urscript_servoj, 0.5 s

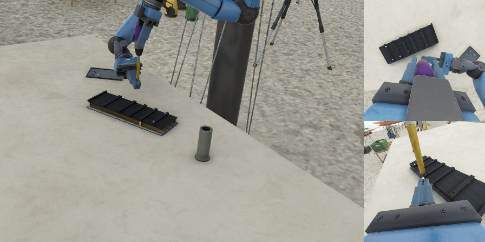R joints -14 5 50 87 -60 60, 413 64 72, 17 93 -34, 98 -18 0, 2. L joints -26 -7 121 -5 -95 14, 422 73 242, 34 -6 -94, -18 -98 -1, 38. Torso joints 816. Base. Camera 1222 1280 735, -57 -67 -48, -79 61 9
servoj([-0.2389, 0.0839, 0.8711, 1.5116, -1.0421, 1.0448]) # right
rq_move(251) # right
servoj([-0.4522, -0.1275, 2.1202, -0.0935, -1.6508, 0.2449]) # left
rq_move(153) # left
set_torso([0.816])
set_base([0.000, 0.000, 0.0000])

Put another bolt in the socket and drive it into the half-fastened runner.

rq_move(255) # right
servoj([-0.4617, -0.1422, 2.0991, -0.0966, -1.6163, 0.2570]) # left
rq_move(180) # left
